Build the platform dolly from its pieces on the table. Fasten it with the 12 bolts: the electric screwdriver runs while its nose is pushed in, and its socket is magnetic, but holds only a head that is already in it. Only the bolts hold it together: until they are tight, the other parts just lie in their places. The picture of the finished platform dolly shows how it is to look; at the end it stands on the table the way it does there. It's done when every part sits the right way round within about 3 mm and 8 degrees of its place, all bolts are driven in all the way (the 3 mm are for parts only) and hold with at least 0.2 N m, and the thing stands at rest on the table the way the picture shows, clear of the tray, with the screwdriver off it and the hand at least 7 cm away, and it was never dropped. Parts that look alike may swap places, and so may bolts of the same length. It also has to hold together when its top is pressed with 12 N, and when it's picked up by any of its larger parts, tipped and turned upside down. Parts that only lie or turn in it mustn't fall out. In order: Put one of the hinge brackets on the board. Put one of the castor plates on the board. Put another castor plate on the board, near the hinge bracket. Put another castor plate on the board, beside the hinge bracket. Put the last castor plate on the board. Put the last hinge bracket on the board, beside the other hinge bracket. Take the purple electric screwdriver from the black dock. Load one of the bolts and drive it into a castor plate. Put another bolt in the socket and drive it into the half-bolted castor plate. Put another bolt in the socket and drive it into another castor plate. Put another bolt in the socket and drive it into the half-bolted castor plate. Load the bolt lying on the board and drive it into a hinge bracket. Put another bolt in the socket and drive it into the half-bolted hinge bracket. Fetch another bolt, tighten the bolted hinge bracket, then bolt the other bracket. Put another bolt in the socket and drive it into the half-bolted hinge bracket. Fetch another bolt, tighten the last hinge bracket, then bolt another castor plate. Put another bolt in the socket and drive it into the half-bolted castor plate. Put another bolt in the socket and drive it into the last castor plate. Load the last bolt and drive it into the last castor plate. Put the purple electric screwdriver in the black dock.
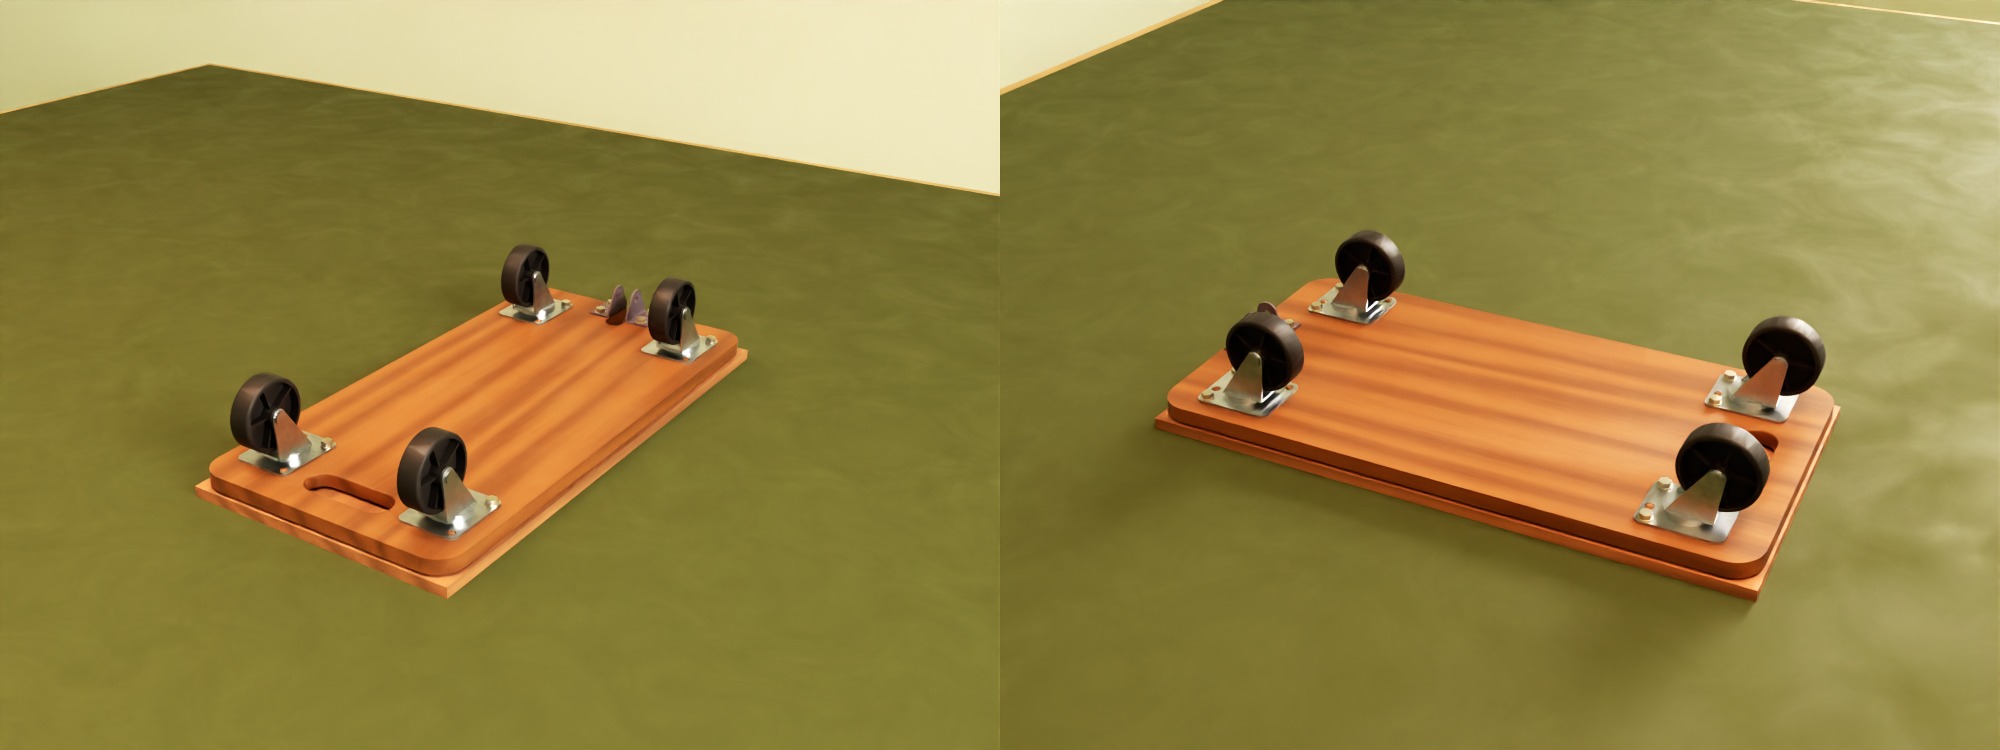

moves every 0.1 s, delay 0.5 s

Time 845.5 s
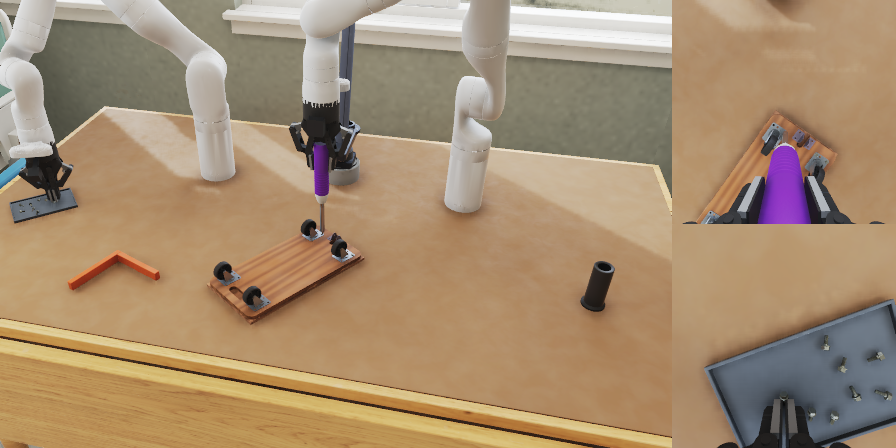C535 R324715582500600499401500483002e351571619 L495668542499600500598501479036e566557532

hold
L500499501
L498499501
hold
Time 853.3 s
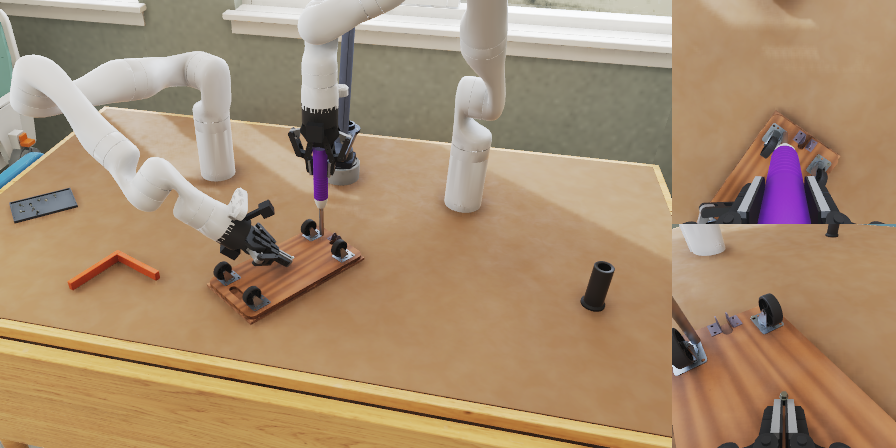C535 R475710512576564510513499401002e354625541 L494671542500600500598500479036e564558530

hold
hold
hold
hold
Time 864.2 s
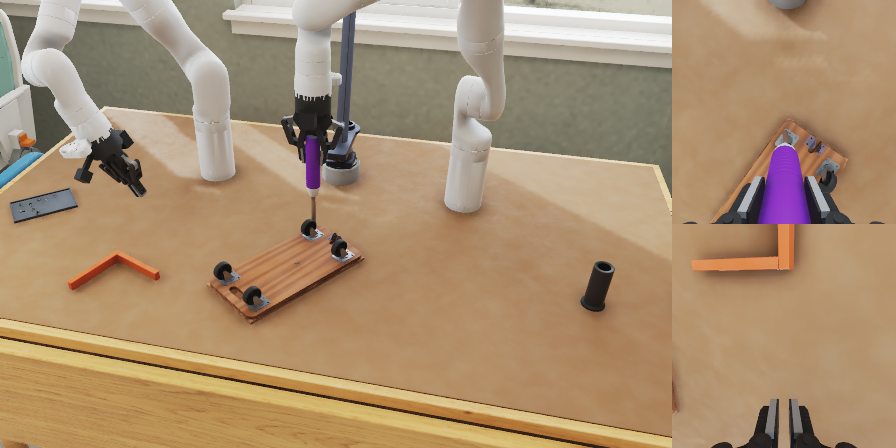C535 R389690551538592504423530557008e372557597 L490667547499600500598502478036e562555537

R471504515507524506500
R471505514506524507500
R471505514505524507500
R471505515505523506500
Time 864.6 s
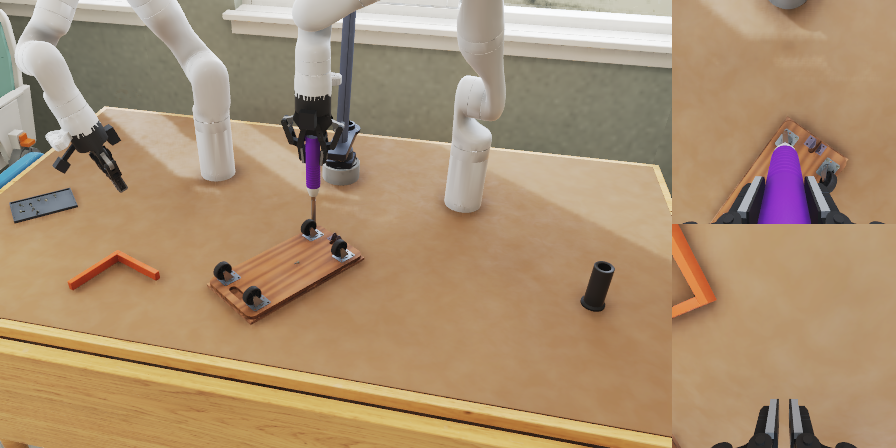C535 R376691557531595503445515582008e377555598 L490667547498600500598502478036e562555537

R471505516505524506500
R471506515504524506500
R471506515503524506500
R471507515503524506500
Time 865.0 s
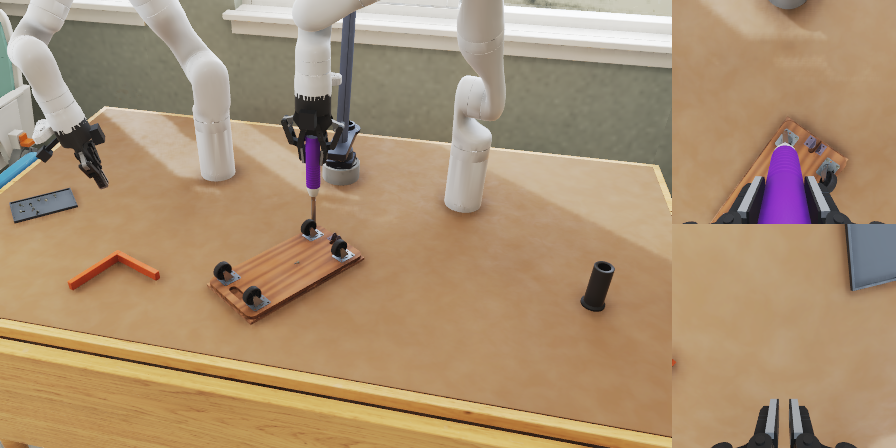C535 R364693564524597503477503597008e378554598 L490667547498600500598502478036e562555537

R471508515503524506500e493504499
R470509514502524506500
R469510515502525506500
R471511515501525505500
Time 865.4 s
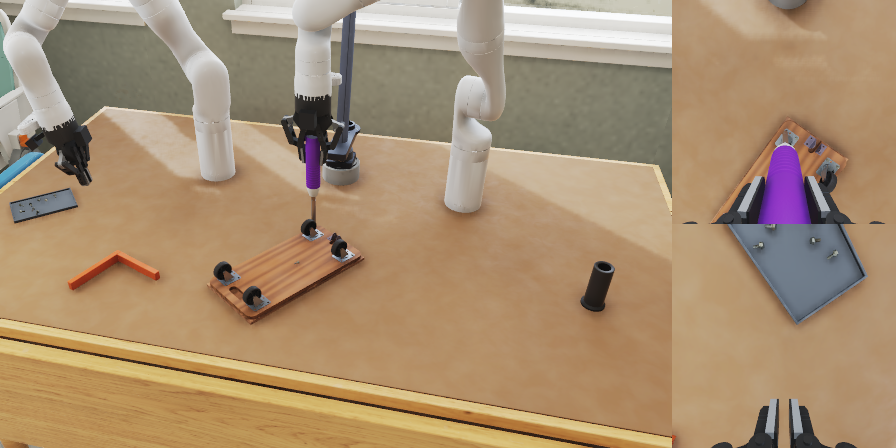C535 R351695570516599502513496599008e377555598 L490667547498600500598502478036e562555537

R474512514501523505500
R476514513500520505500
R483518508500514504500
R489520506500509502500
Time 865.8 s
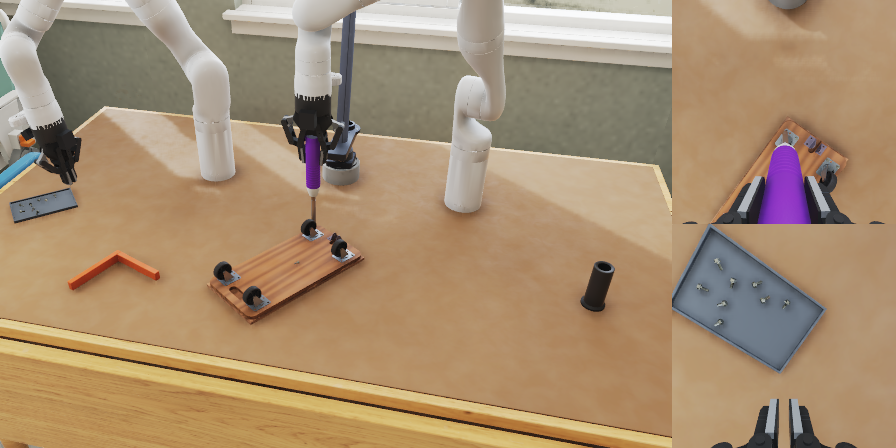C535 R339698577508600501547495588008e374556597 L490667547498600500598502478036e562555537

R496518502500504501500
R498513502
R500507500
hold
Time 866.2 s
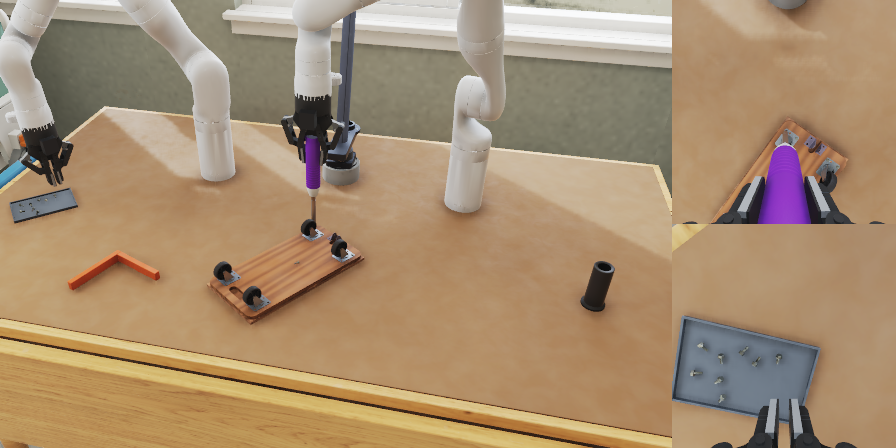C535 R327704582502600500574498567008e369560595 L490667547498600500598502478036e562555537

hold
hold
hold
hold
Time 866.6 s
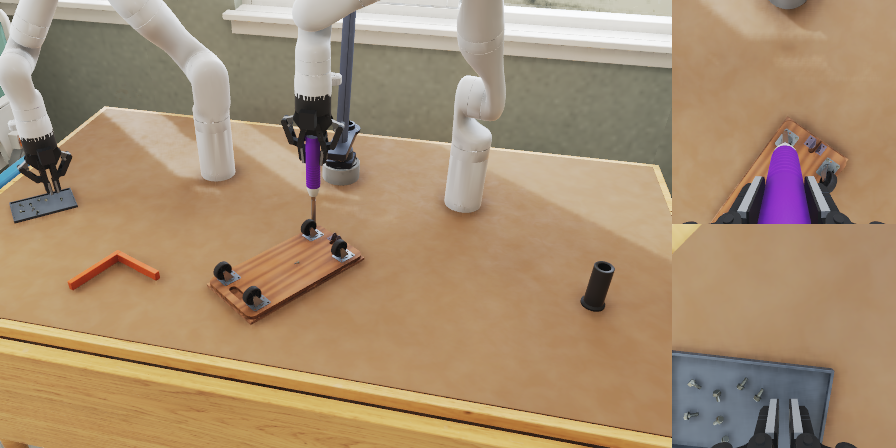C535 R324711584500600500580500560008e364564593 L490667547498600500598502478036e562555537

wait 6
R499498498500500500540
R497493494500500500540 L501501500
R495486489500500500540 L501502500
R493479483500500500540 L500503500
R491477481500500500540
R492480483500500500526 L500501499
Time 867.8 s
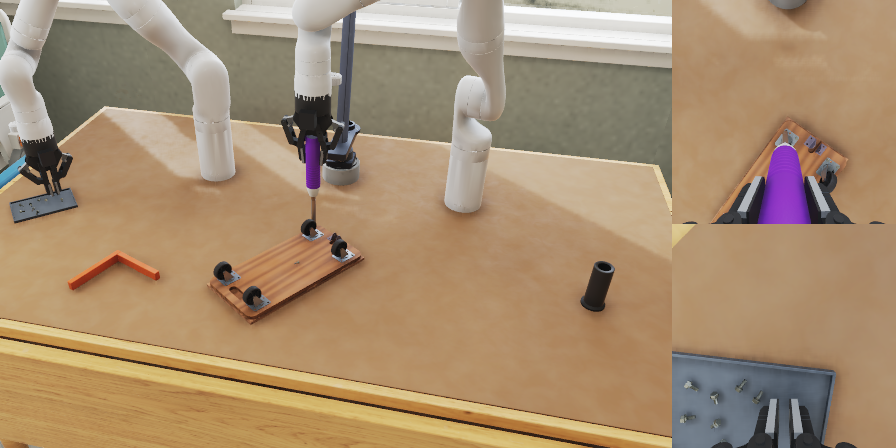C535 R324712584500600500580500560008e363564593 L490667547499600500598502478036e562555537

R495488490
R498495495 L501500500
L502499501
L501499502
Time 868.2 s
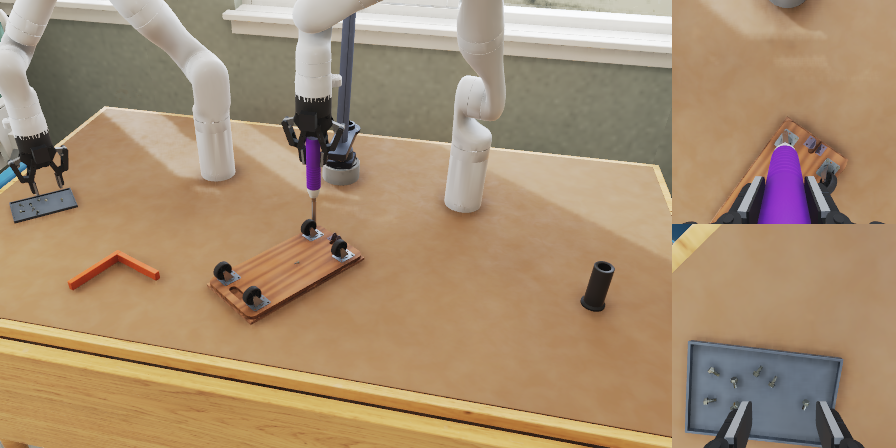C535 R322706580499600500580500560059e367562592 L490668547498600500598502479036e562555536

hold
L498499500
hold
L500500500
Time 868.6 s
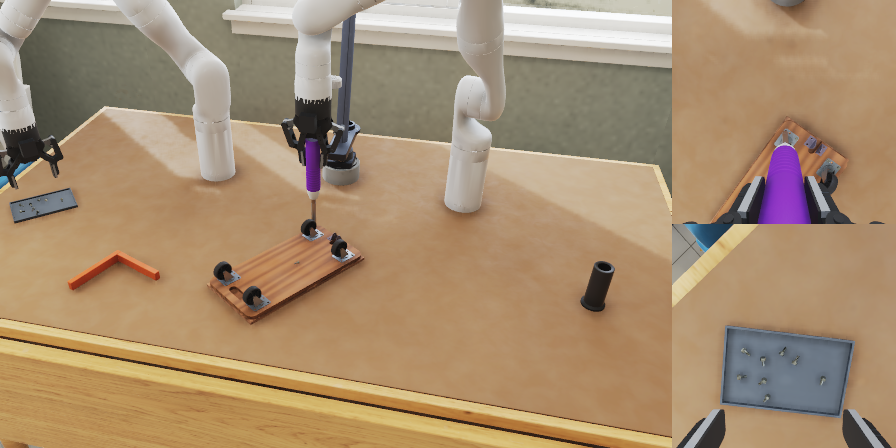C535 R320700575499600500580500560085e370561590 L490668547499600500598502478036e562555536

L501501500
hold
L500500500
hold
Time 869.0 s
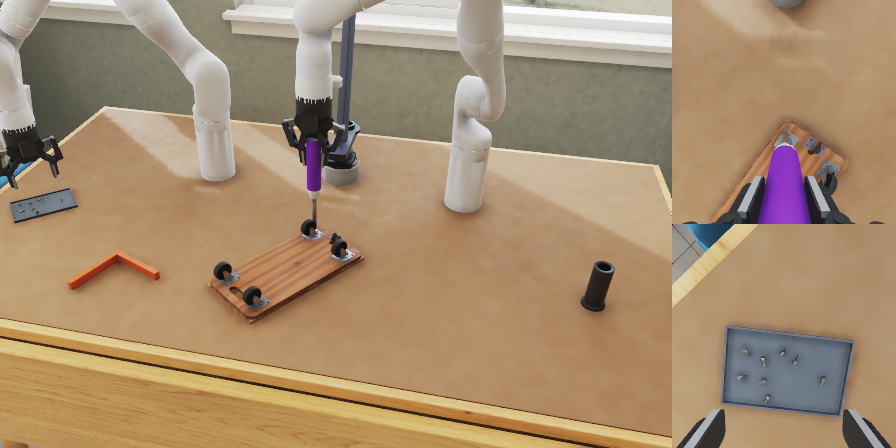C535 R320700575499600500580500560085e370561590 L490668547498600500598502479036e562555536

hold
hold
hold
hold
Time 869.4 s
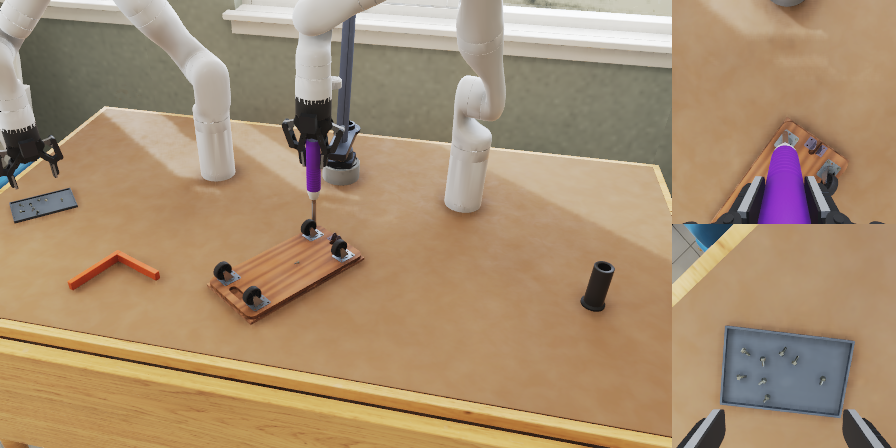C535 R320700575499600500580500560085e369561590 L490669547498600500598502478036e561555536

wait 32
R501501500500501500460
R504504501500503500460
R508508504500506500460
R512514506500509500460
R515518507500512500460
R518520507500513500467
R515517507500511500500
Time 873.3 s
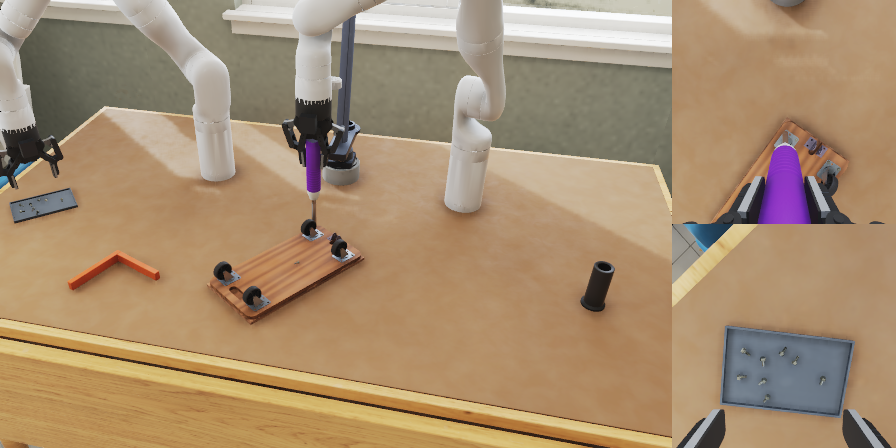C535 R320700575499600500580500560085e369561590 L490669547499600500598502478036e561555536

R511512505500508500500
R506506502500505500500
R503503501
hold
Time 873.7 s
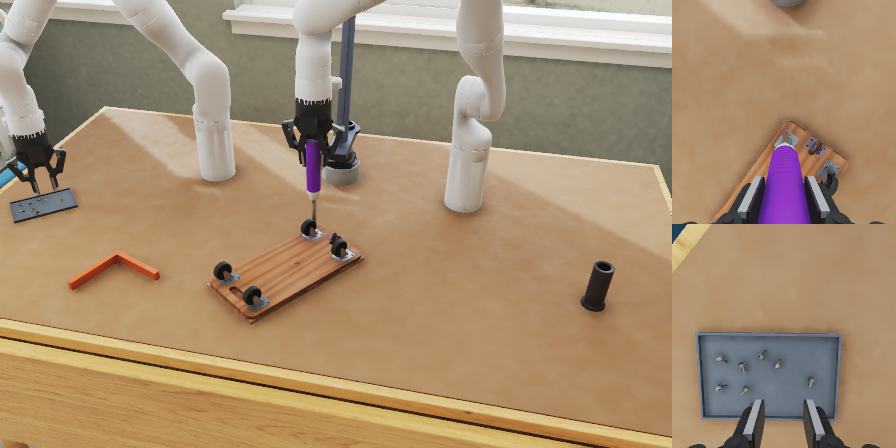C535 R325706577500600500587500549021e369562588 L490669547499600500598502478036e561555536

hold
hold
hold
hold
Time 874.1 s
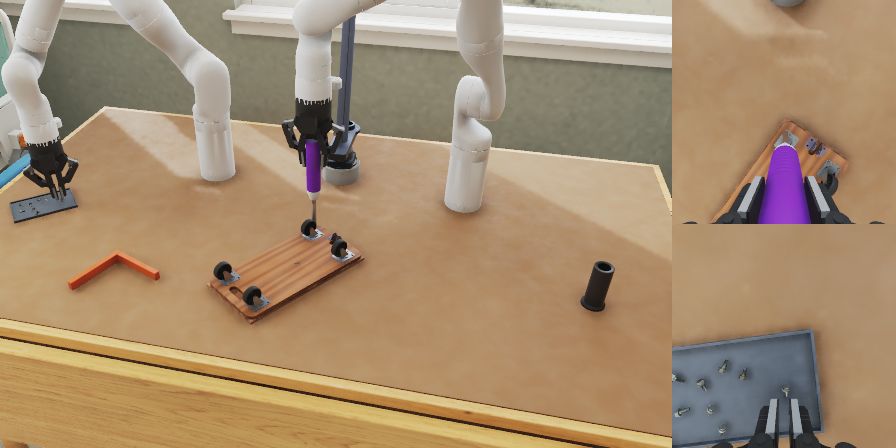C535 R330711579500600500593500538008e368563587 L490669547499600500598502478036e561555536

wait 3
R500501500500499500500
R501503499500498500500
R501506499500498500500
R501508500500498500500
R500507501
R500505500
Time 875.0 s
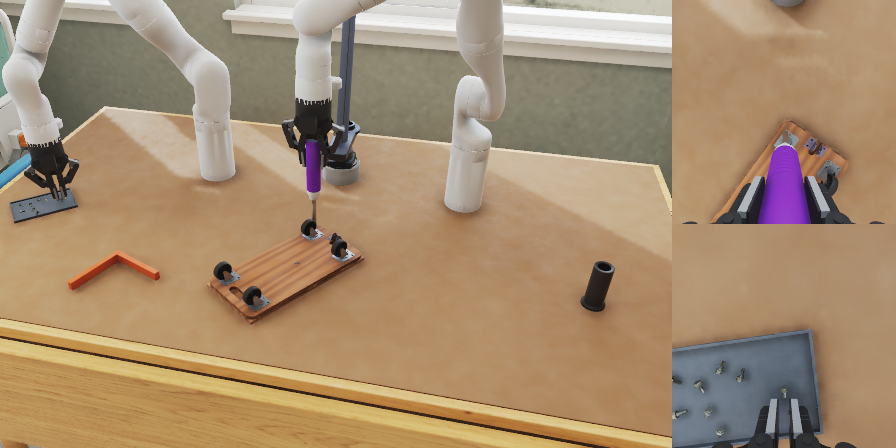C535 R330712579500600500593500538008e368563587 L490669547499600500598502478036e561555536

hold
hold
hold
hold
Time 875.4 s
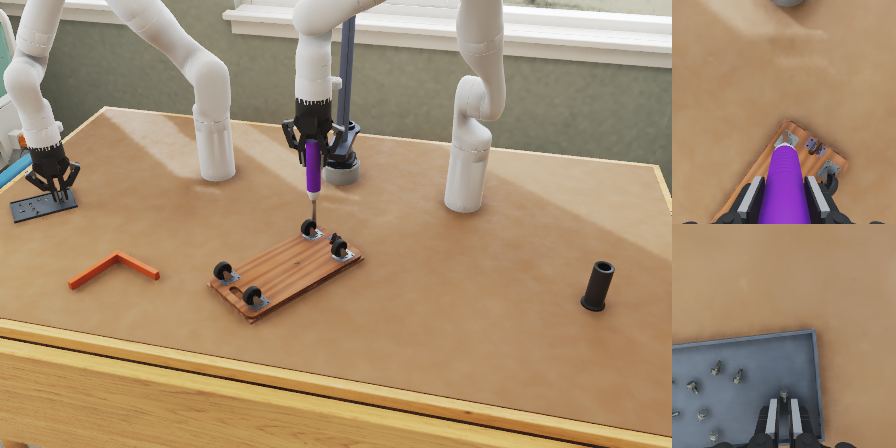C535 R330714579500600500592500540008e366564586 L490669547498600500598502478036e561555536

hold
hold
hold
R500501500500500500495
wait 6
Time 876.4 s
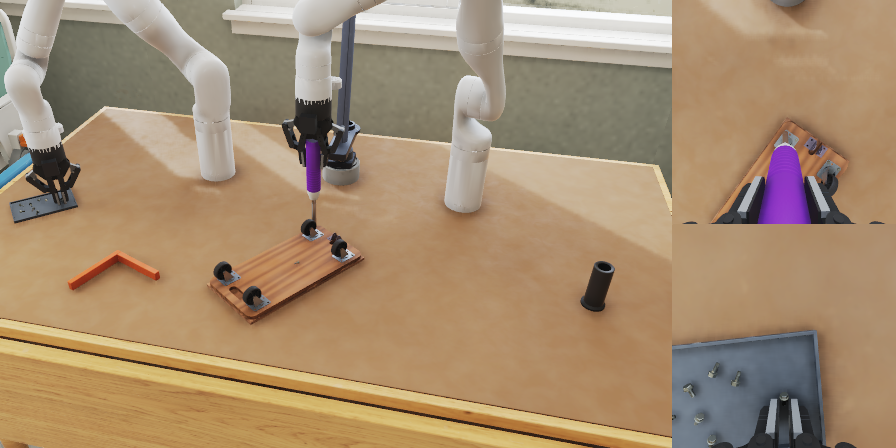C535 R330715579500600500592500540007e365565586 L490669547498600500598502478036e561555536

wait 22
R501497500
R501492500500499500500e505495505
R501482499500498500500
R504476498500496499500
R509474495500491498500
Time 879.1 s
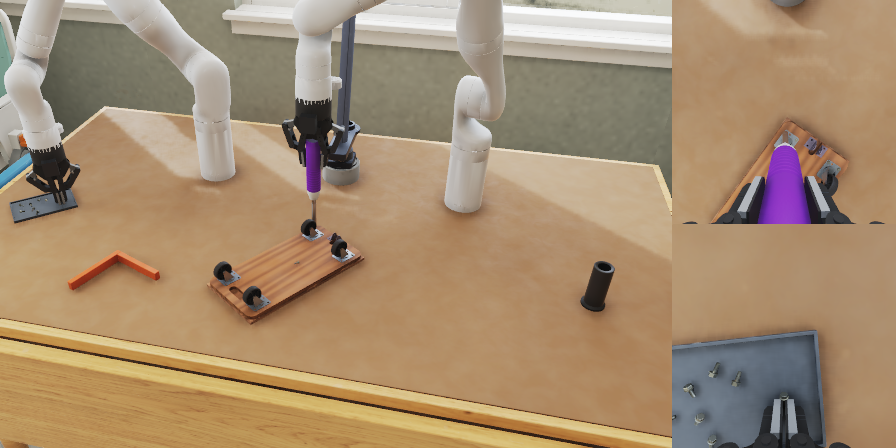C535 R330715579500600500592500540002e365565586 L490669547499600500598502478036e561555536

R515476493501486497500
R521481489500481496500
R525487488500477495500
R527490488499476495500
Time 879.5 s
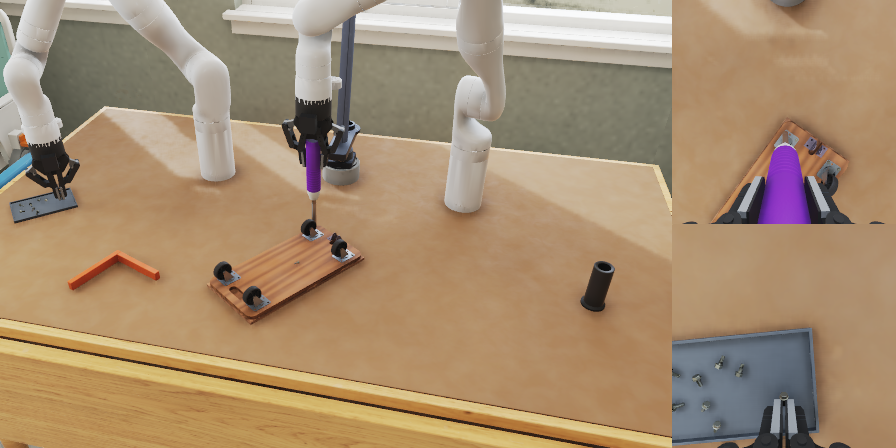C535 R331710579500600500591500542002e368563588 L490669547499600500598501478036e561555536

R526489487499476495500
R527490487498476495500
R527491487498475494500
R527492488497476494500
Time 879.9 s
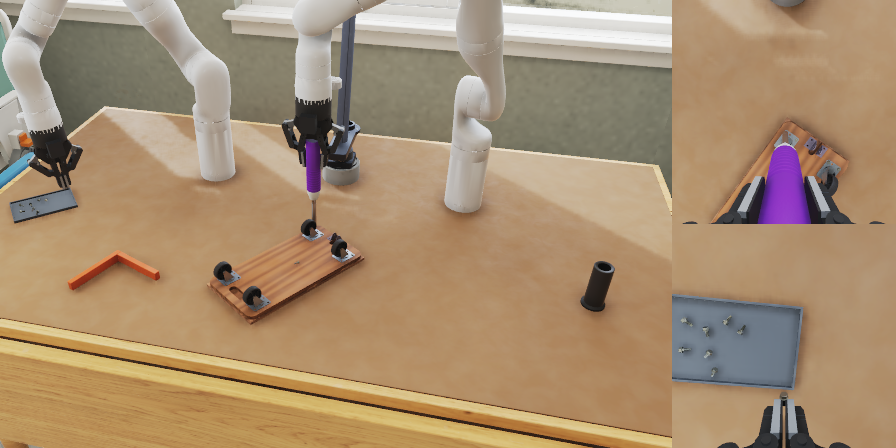C535 R338701575504600501579496562002e376557591 L490669547499600500598501478036e561555536

R527493487497476494500
R527494488497476494500e500498506
R527494488496476494500
R526494488495476494500
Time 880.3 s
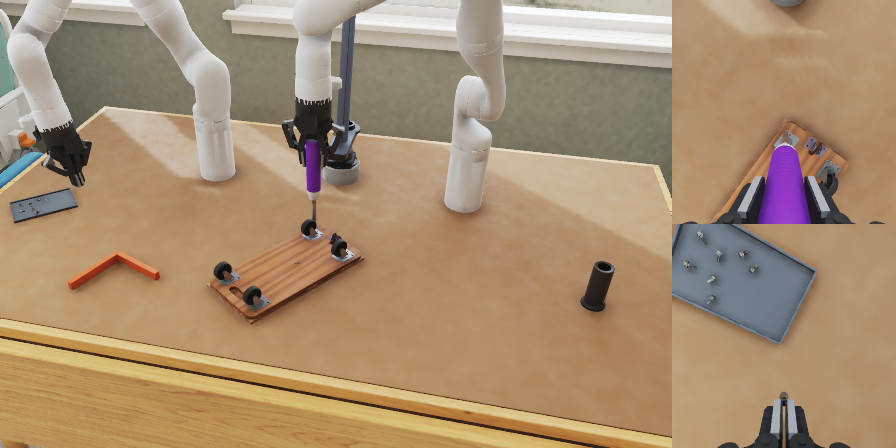C535 R349696570511599502551493586002e381554593 L490669547499600500598501478036e561555536

R528494487495476494500
R527494487495477494500
R527494487494477494500
R526496487494477494500
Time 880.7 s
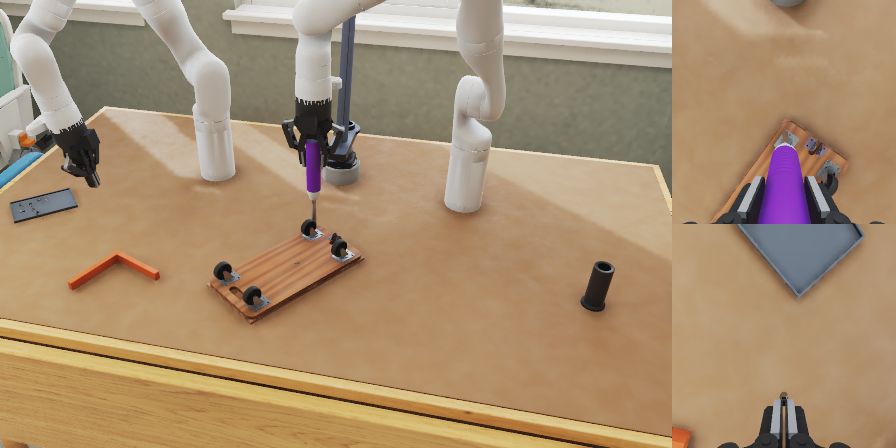C535 R361693565518598503517494598002e382553595 L490669547499600500598502478036e561555536

R527497488494477494500
R527497488493477494500
R527497488492477494500
R527497488492477493500
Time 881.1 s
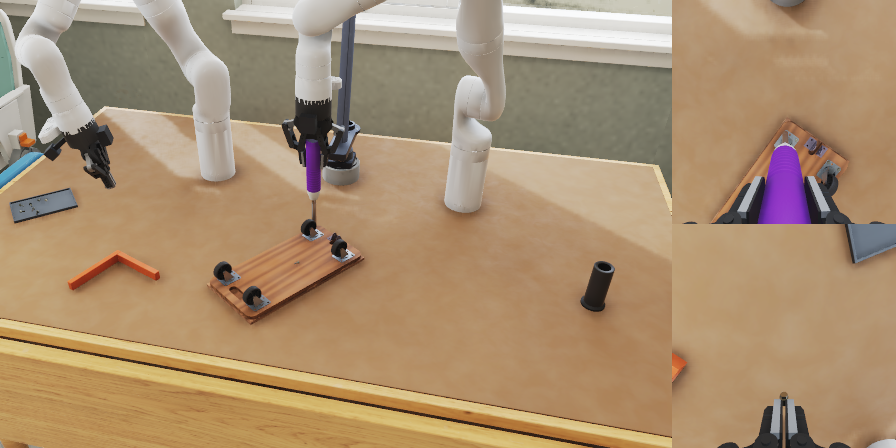C535 R372691559525597503481501598002e382553596 L490669547499600500598502478036e561555536

R528497487492477493500
R527497487491478493500e488506498
R528498487491478494500
R526498488490478494500 L500500500
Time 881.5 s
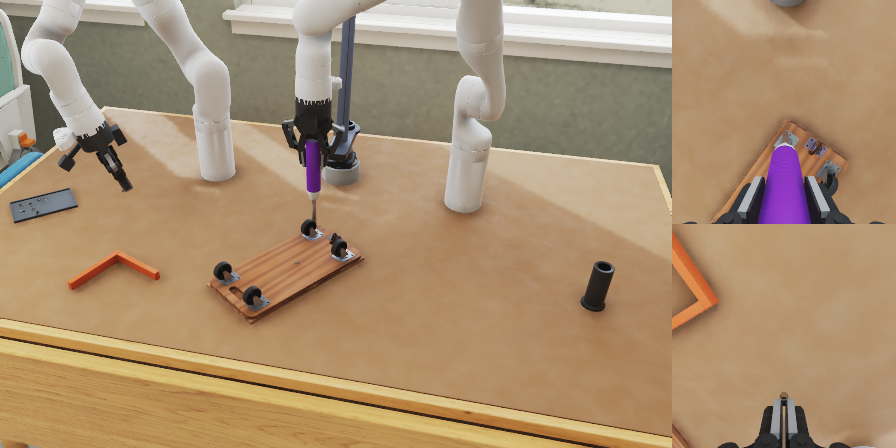C535 R384689554531595504449513585002e381553595 L490669547499600500598502478036e561555536

R527498488490478493500 L500501500
R526499488490478493500 L500503500
R527499487490478493500 L500503500
R527500487489479493500 L500503500
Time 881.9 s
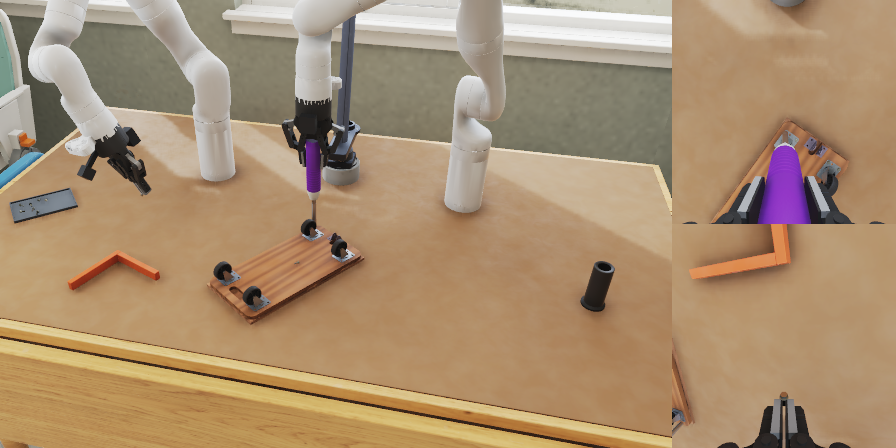C535 R395688548539592505426528561002e378555594 L490669547499600500598502478036e561555536

R527500487488479493500e483513492 L500503500
R527500487488479493500 L500503500
R526500487488480494500
R527500487488480494500
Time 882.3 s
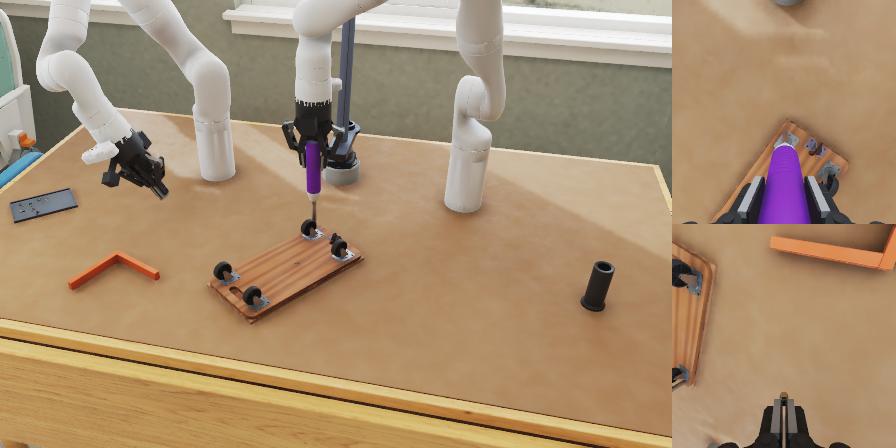C535 R407687543546589506414542529002e373558592 L490670547499600500598501479036e561555536

R527501488487480493500 L501503500
R526501487486480493500
R526502487486480493500
R527502487486481493500e483524483
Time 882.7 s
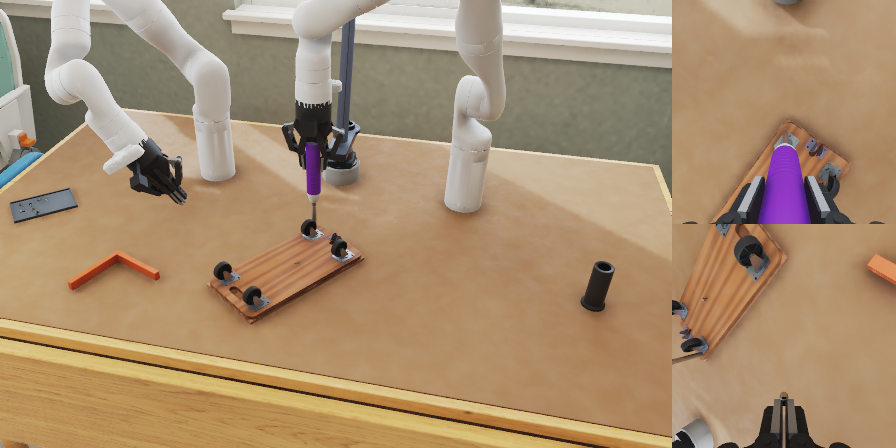C535 R418687537552585506415552493002e367563588 L490671547499600500598501478036e560556536

R527503488486481493500 L500503499
R527503488486481493500
R527503488485481493500
R526503487485482493500
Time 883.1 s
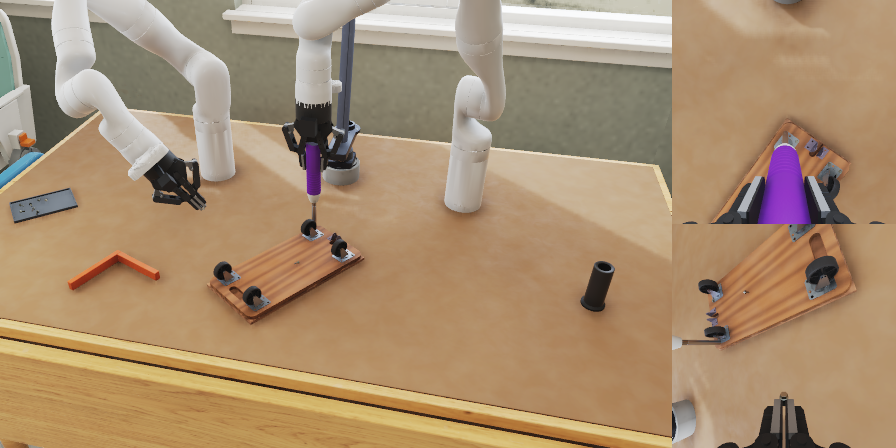C535 R430688532558581507427555459002e361570582 L490671547499600500598501478036e560556536

R526503488484482493500 L501503500
R526505488484483493500
R527506488484483493500
R527507488484483493500
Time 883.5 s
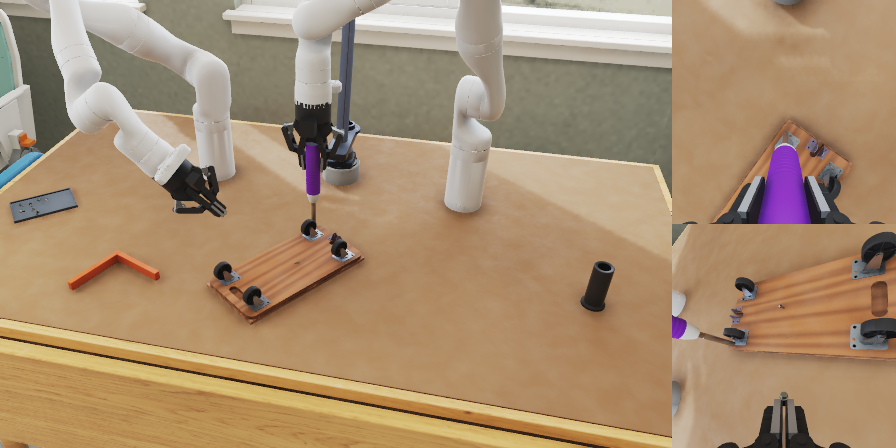C535 R441689526564577508449550430002e355580573 L490671547498600501598502478036e560556535

R527507488483483493500
R526508488483484493500 L501504499
R526509488484485493500
R524512489487488494500
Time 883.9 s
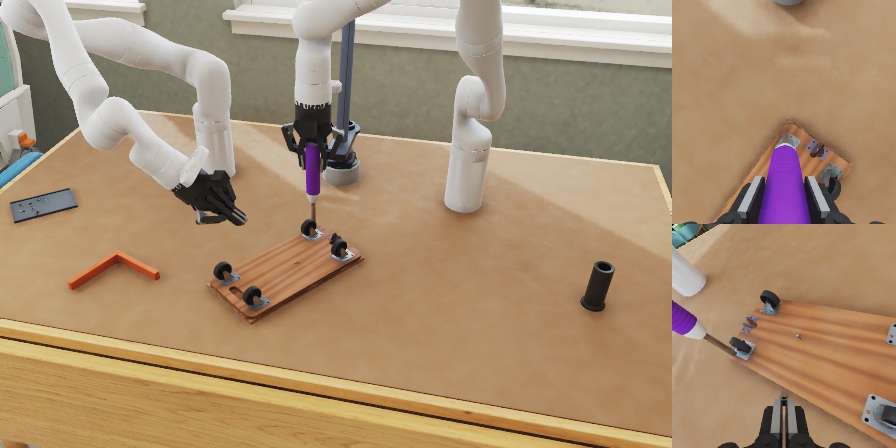C535 R453691521569572509475535409002e351592565 L490671547498600501598502478036e560556535

R521516492491492496500 L501503500500500500500
R517521495494496498500 L501504500
R514523496497498499500
R510523497
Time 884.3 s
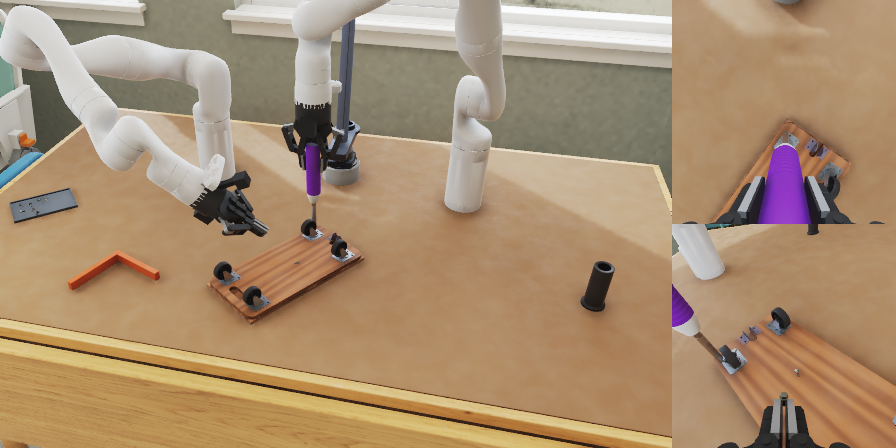C535 R464694516574567509502512401002e350605555 L490671547499600500598501478036e560556535

R508520498
R505515499
R502511500 L501504500
R500508500
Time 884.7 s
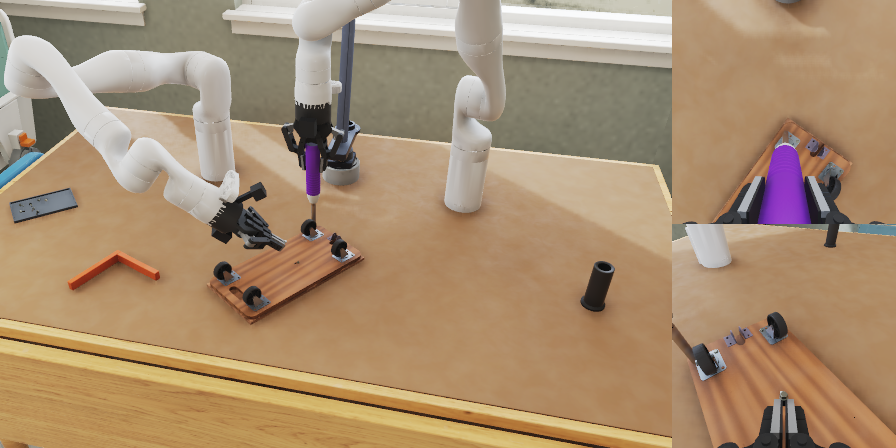C535 R472701513576564510514499401002e352617546 L490671547498600500598502478036e560556535

R500507500
R500505500
R500505500
hold
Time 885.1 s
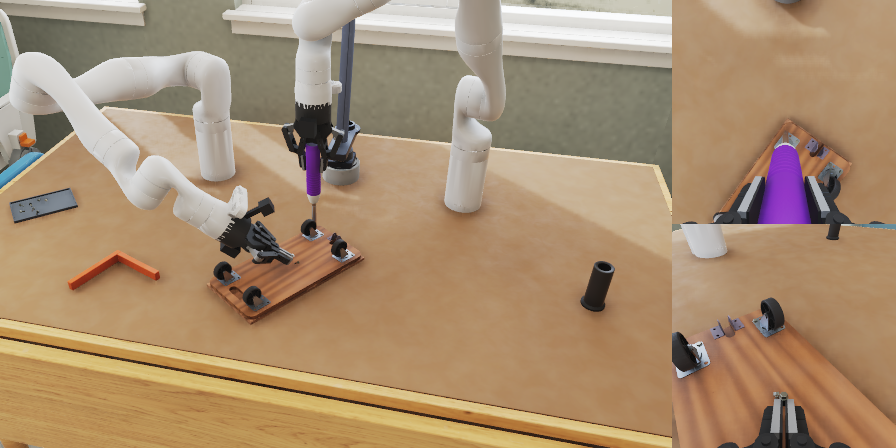C535 R475709512576564510514499401002e354624542 L490671547499600500598501478036e560556535

L502504500
hold
hold
hold
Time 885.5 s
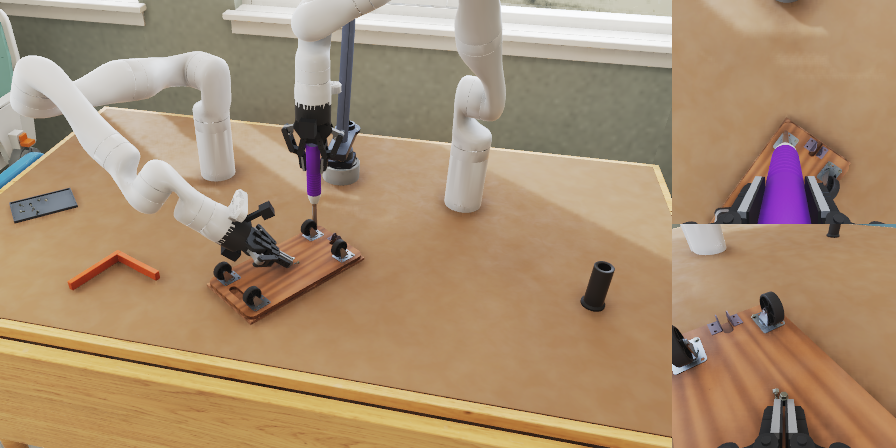C535 R476711512577563510514499401002e354625541 L490671547499600500598501478036e560556535

hold
hold
hold
hold
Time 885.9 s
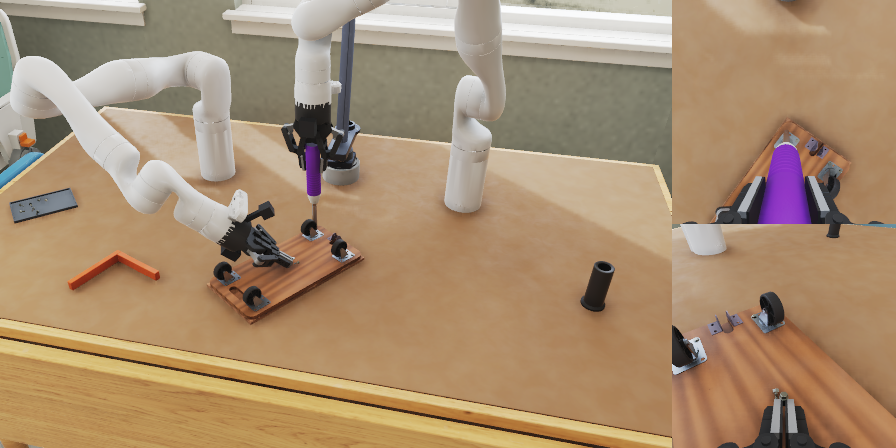C535 R476711512577563510514499401002e354626541 L490671547498600499598501479036e560556536

hold
hold
L502505501
hold
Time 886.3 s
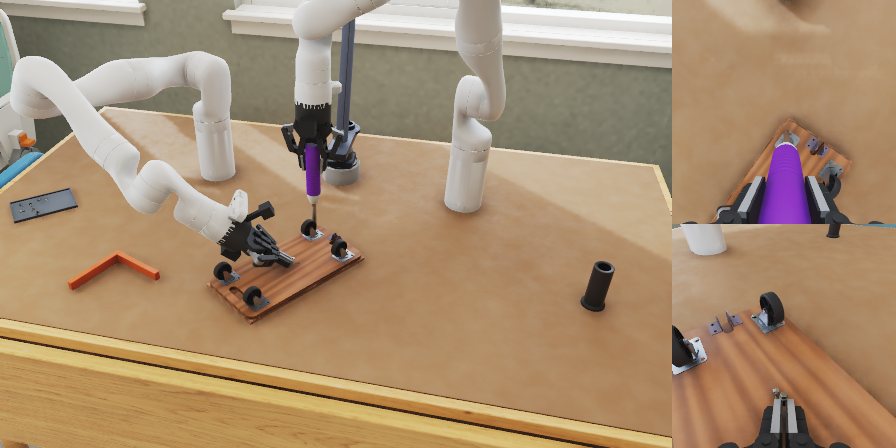C535 R476711512577563510514499401002e354626541 L490671547498600499598502478036e560556536

hold
hold
hold
hold
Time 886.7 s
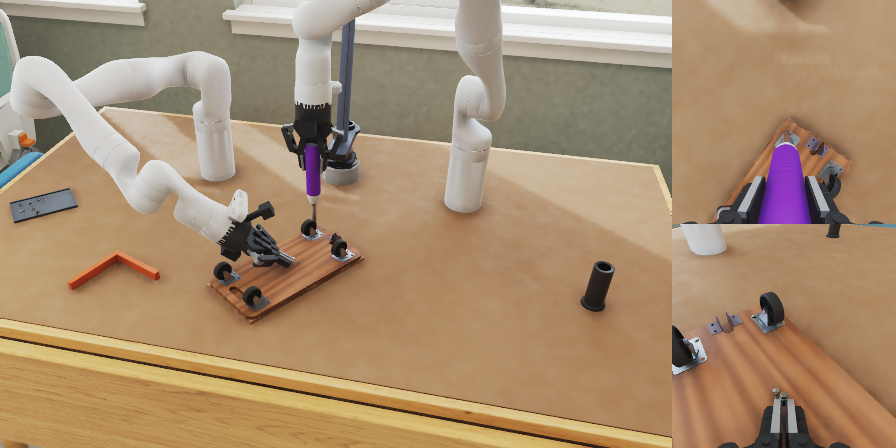C535 R476711512577563510514499401002e354626541 L490671547498600499598502478036e560556536

hold
hold
hold
hold
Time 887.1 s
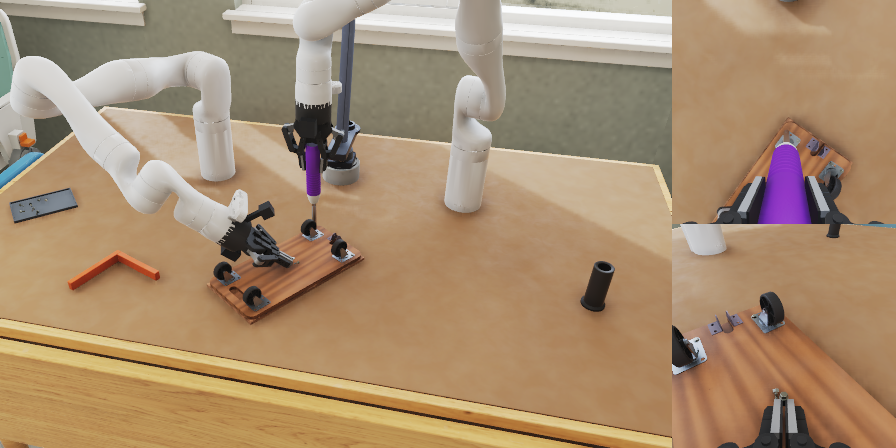C535 R476711512577563510514499401002e354626541 L490671547498600499598502478036e560556536

hold
hold
hold
hold
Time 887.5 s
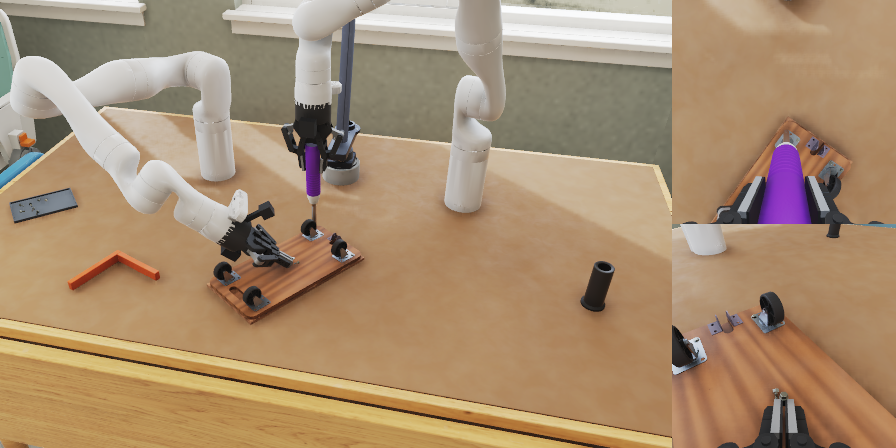C535 R476711512577563510514499401002e354626541 L490671547498600499598502478036e560556536

hold
hold
hold
hold
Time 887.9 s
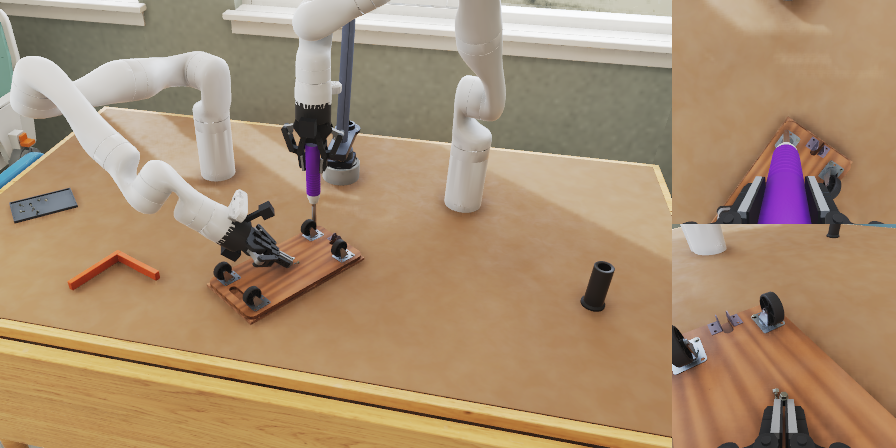C535 R476711512577563510514499401002e354626541 L490671547498600499598502478036e560556536

hold
hold
hold
hold
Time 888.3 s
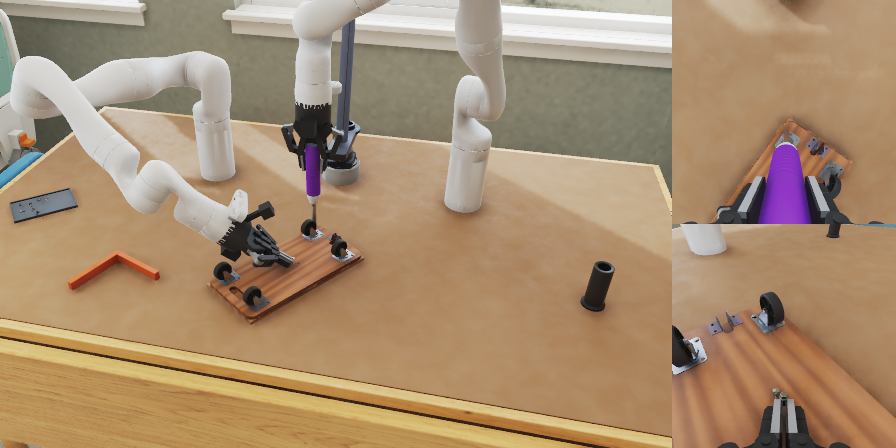C535 R476711512577563510514499401002e354626541 L490671547498600499598502478036e560556536

hold
hold
L502505501
hold
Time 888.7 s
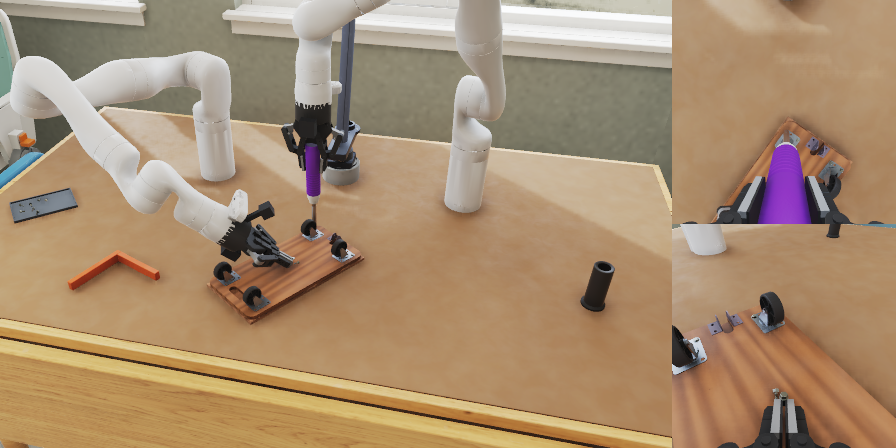C535 R476711512577563510514499401002e354626541 L490671547498600499598502478036e560556536

hold
hold
hold
hold
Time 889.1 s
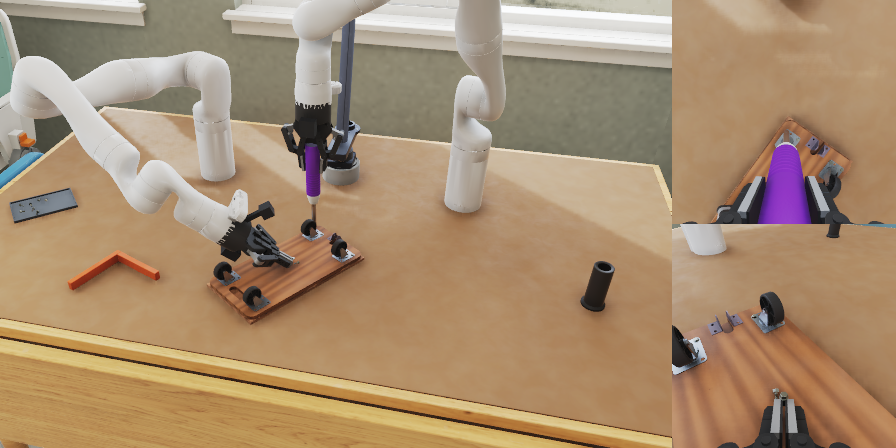C535 R476711512577563510514499401002e354626541 L490671547498600499598502478036e560556536

hold
L502506501
hold
hold
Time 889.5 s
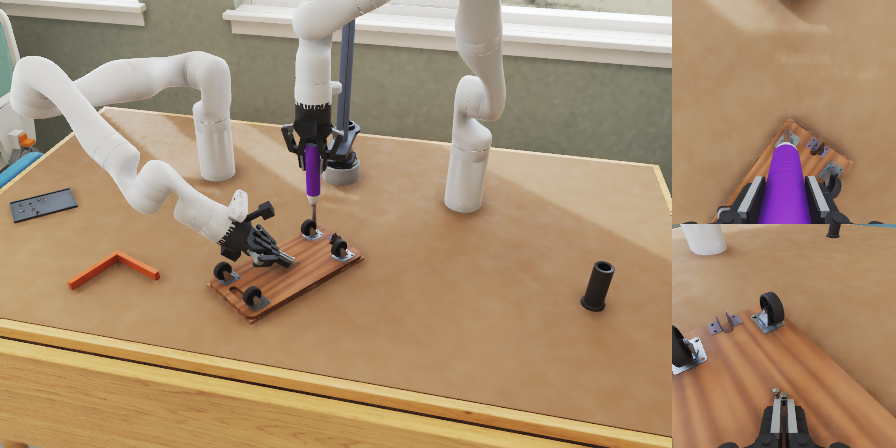C535 R476711512577563510514499401002e354626541 L490671547498600499598502478036e560556536

hold
hold
hold
hold
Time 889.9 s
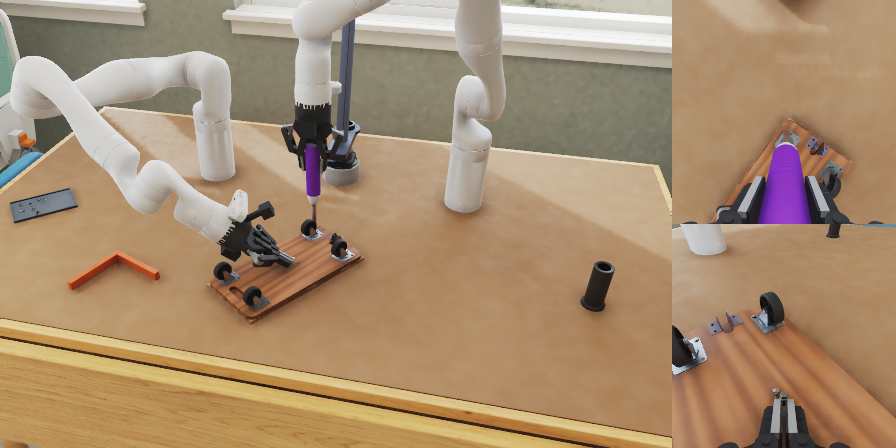C535 R476711512577563510514499401002e354626541 L490671547498600499598502478036e560556536

hold
hold
hold
hold
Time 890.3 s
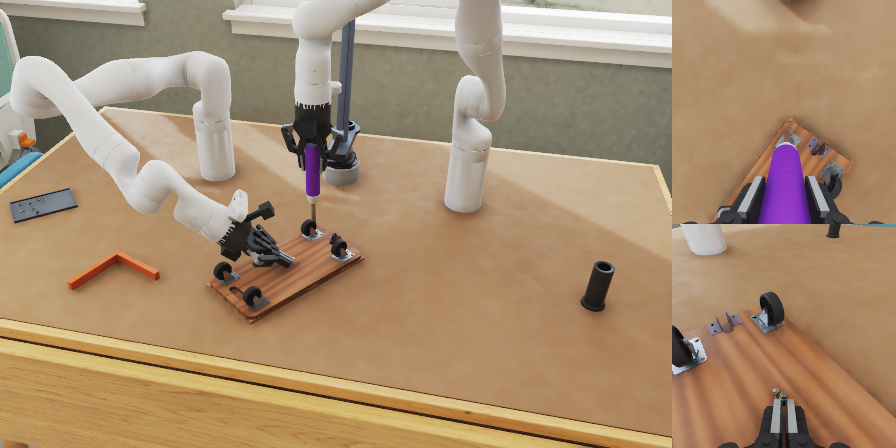C535 R476711512577563510514499401002e354626541 L490671547498600499598502478036e560556536

hold
hold
hold
hold
